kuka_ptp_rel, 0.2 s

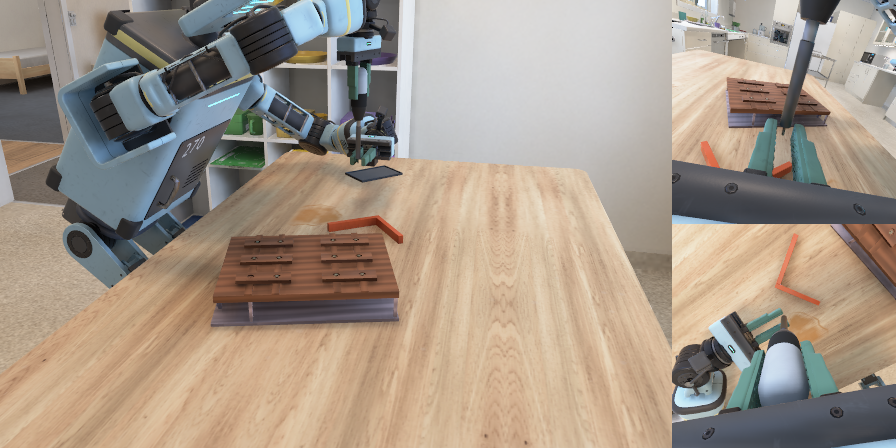R joints 146 4 -85 73 -68 103 -87, 494 32 1070, 0 0 -100, -34 -94 0, 36. L joints 72 37 -43 101 -53 55 -68, 494 40 910, -9 -99 -8, -100 9 0, 17. Torso joints 329. Base. Camera 779 -1251 1286, -24 89 -38, 97 25 -1

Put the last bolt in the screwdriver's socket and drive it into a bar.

R: PTP_REL {A1 0.14, A2 -0.01, A3 0.11, A4 0.09, A5 0.12, A6 0.10, A7 0.17}
R: GRIP(0.6)
L: PTP_REL {A1 -0.03, A2 0.03, A3 0.02, A4 0.06, A5 0.00, A6 -0.01, A7 0.01}
